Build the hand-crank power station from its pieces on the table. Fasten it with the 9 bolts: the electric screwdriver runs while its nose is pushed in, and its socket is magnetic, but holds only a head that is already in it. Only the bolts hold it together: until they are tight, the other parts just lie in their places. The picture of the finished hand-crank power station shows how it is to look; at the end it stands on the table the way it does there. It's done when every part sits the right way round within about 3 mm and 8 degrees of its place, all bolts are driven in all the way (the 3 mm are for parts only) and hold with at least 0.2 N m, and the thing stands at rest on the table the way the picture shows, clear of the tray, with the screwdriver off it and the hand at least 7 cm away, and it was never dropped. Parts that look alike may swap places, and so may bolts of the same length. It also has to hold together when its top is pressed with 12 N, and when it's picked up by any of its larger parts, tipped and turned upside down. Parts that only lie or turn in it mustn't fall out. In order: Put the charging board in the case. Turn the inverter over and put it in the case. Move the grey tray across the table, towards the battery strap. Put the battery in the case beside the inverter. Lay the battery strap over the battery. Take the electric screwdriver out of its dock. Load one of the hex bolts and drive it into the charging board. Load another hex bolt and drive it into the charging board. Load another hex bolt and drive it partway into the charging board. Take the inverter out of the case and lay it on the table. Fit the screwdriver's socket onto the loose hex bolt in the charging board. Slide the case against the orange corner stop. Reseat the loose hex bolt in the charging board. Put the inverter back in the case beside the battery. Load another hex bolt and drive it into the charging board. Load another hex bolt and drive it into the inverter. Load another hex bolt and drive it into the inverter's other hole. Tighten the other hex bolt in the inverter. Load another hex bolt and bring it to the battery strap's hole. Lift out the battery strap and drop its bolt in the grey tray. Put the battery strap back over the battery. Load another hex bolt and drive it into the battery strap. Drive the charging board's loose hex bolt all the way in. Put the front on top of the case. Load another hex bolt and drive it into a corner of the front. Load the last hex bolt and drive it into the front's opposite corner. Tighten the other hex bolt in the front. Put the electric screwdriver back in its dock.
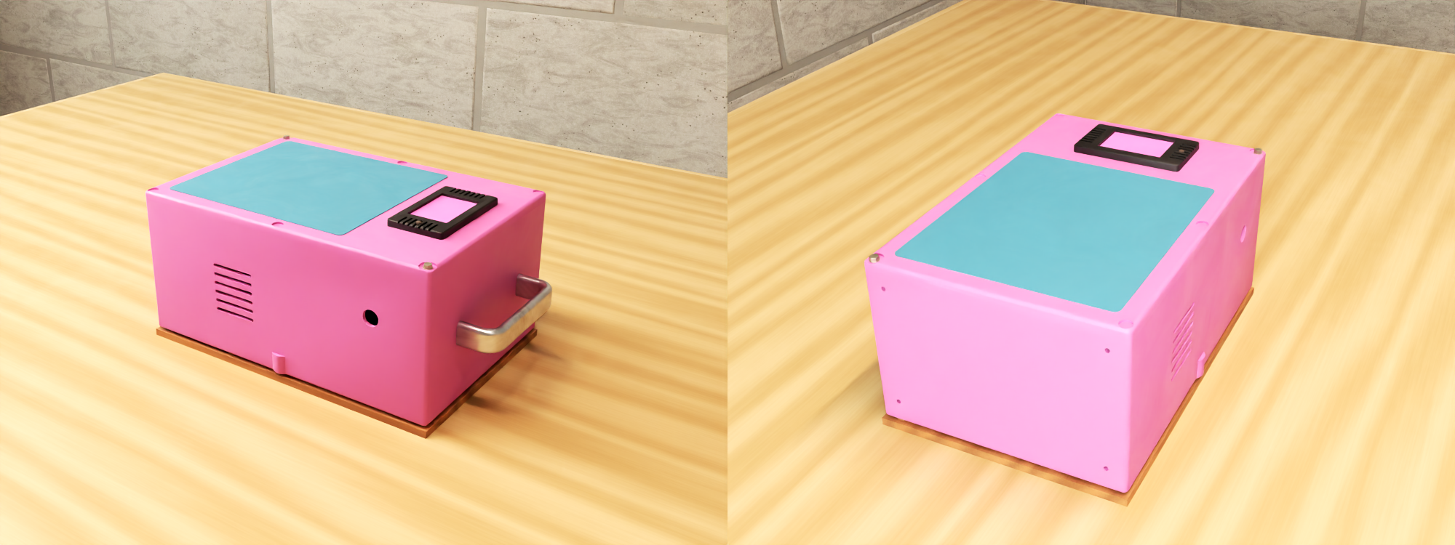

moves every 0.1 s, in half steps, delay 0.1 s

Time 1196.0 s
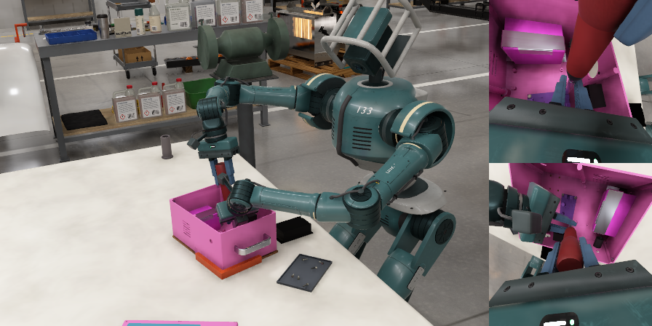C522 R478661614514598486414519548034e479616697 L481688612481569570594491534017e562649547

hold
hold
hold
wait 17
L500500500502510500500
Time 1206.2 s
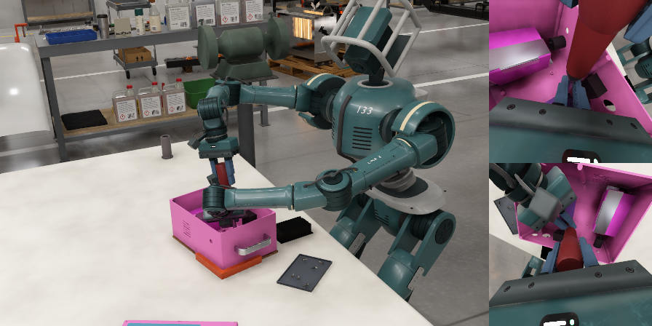C522 R478661614513598486414518548034e479615696 L482687612514565575599485495011e548645565

L498500500496466506500
L498500498496466506500
L498500498498468506500
L500500500500470508500e536500459
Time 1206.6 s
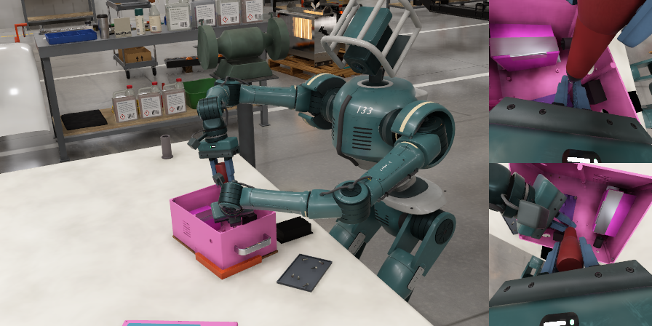C522 R478661614513598486414519548034e479615696 L482687612493568573597488520011e557648553

L500500500502480508500
L500500500500492506514
L500500500500500504506
hold
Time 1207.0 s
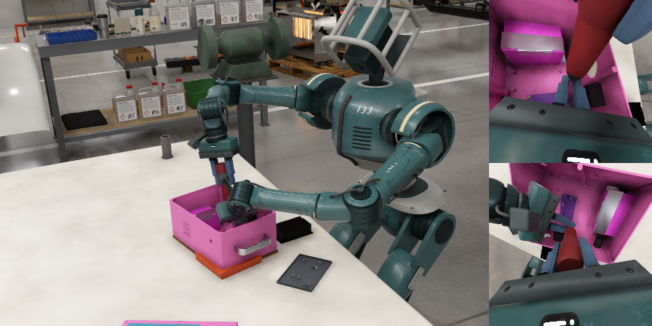C522 R478661614514598486414519548034e479615697 L482687612482567572594491532015e562648547

hold
hold
hold
hold
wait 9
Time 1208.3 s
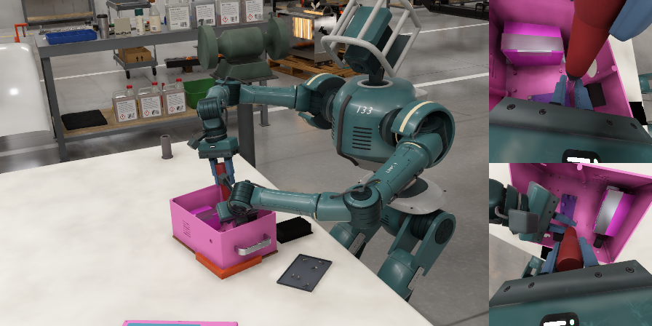C522 R478661614514598486414519548034e479615697 L482687612482567572595492532017e562648547

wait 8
L500500500500506498500
L502500500502518496500
L502498502504528496500
L502500502506532496500
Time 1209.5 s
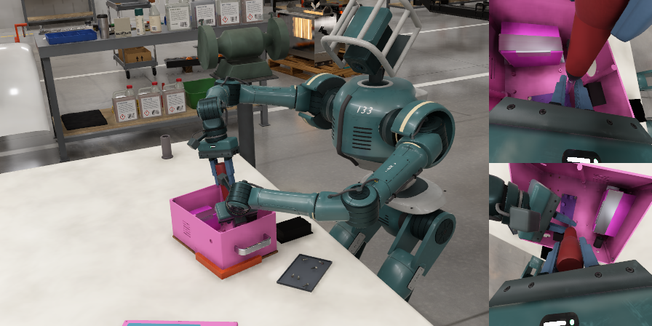C522 R478661614514598486414519548034e479615697 L482687612487567573596491526017e560648549

L502500502506534496500
L502500500504534496500
L502500500504534496500
L502500500504534496500
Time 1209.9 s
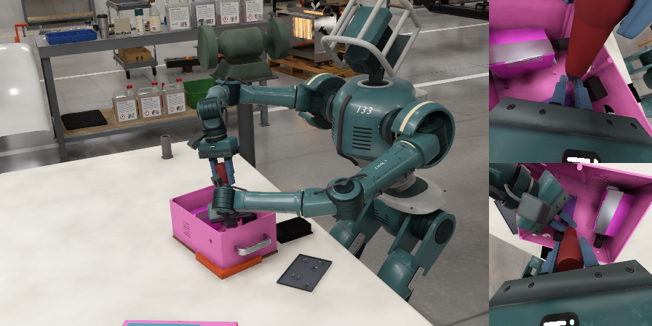C522 R478661614514598486414519548034e479615697 L482687612507564577599487501017e552647558

L502500500504530496500
L502500500
hold
hold
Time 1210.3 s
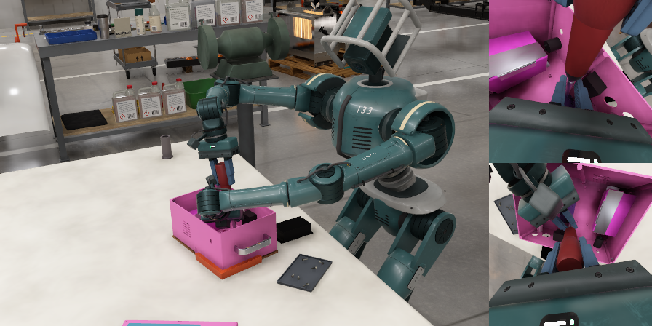C522 R478661614514598486414519548034e479615697 L482687613523561576597485482017e544644572

hold
L500500500500500500483
L500500500
hold
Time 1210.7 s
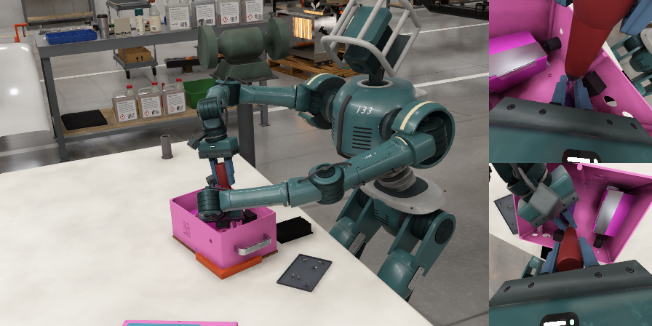C522 R478661614514598486414519548034e479615697 L482687612523561576597485482013e544644572

hold
hold
L500500500498490504500
L498502500496476506500
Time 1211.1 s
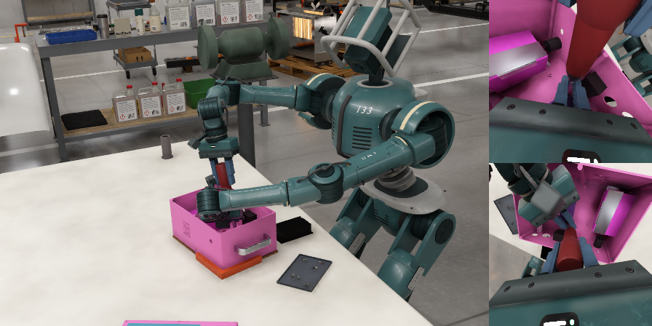C522 R478661614513598486414518548034e479615697 L482687612523561576597484483011e544644572

L498502500496468506500
L498502500496468506500
L498502500496466508500
L498500500496466508500
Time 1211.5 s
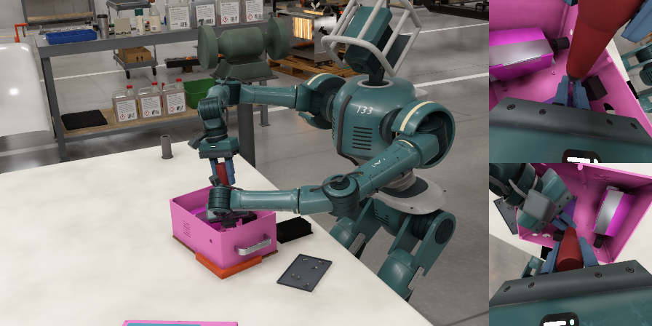C522 R478661614513598486414518548034e479615696 L482687613507565576599486503011e552647558

L498500498498468508500
L498500500500472508500
L500498500502482508500
L500498500502494506514
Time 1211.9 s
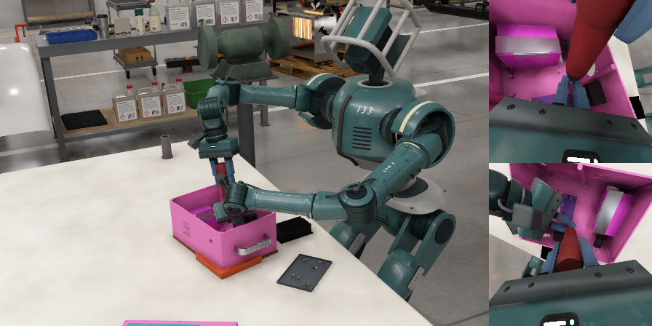C522 R478661614513598486414519548034e479615697 L482687613486566573596491526011e560649549

L500498500502500504505
hold
hold
L500500500500500500500
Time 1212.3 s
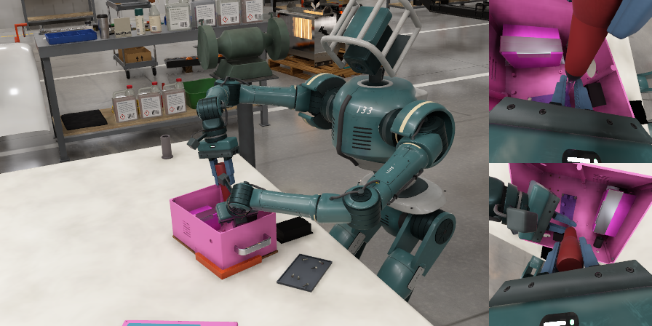C522 R478661614514598486414519548034e479616697 L481687613483565574595493529016e562649547

L500500500498508498500
L502500500498520494500
L502500500502530494500
L500500500504532494500
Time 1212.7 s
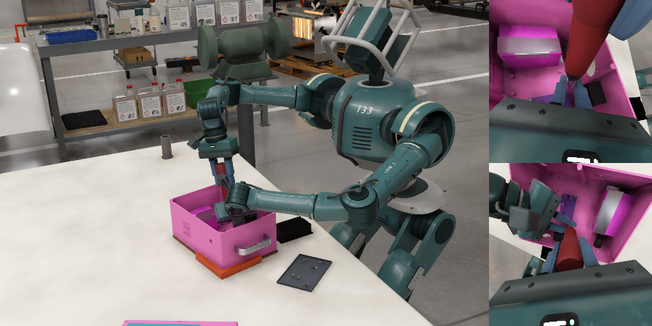C522 R478661614514598486414519548034e479615697 L482687612489566574597491523016e559649550

L502500500504534494500
L502500502504534496500
L502500500504534496500
L502500500504532496500
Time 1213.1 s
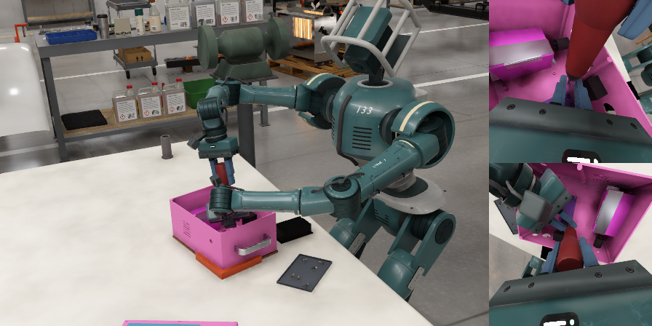C522 R478661614514598486414519548034e479615697 L482687612510564577599487498016e551647560

L502500500502522498500
hold
hold
L500500500
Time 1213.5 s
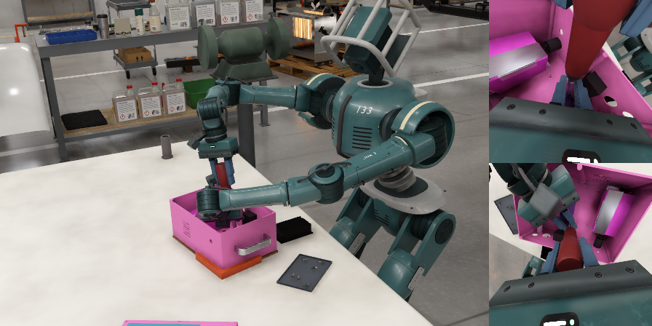C522 R478661614514598486414519548034e479615697 L482687613523561575597486482016e544644572

hold
L500500500500500500484
hold
hold
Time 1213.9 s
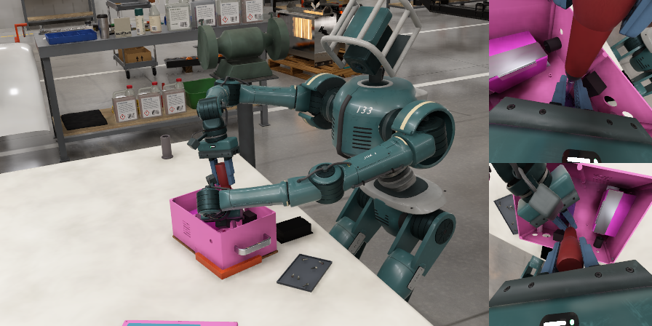C522 R478661614514598486414519548034e479615697 L482687612523562575597486482012e544644572

hold
L500500500500500500500
L498502500500490502500
L498502500498476506500
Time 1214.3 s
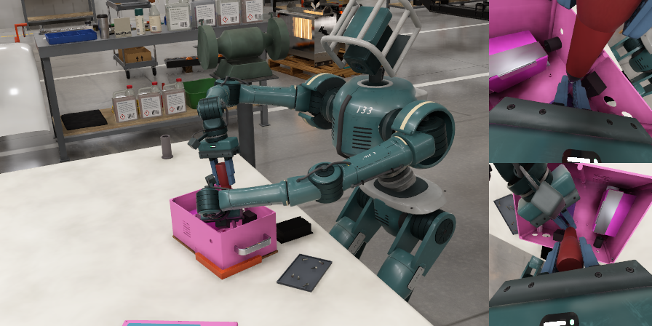C522 R478661614513598486414519548034e479615697 L482687612523562575597484483011e544643573

L498502500496468508500
L498502500496466508500
L498502500496466506500
L498502500496466506500
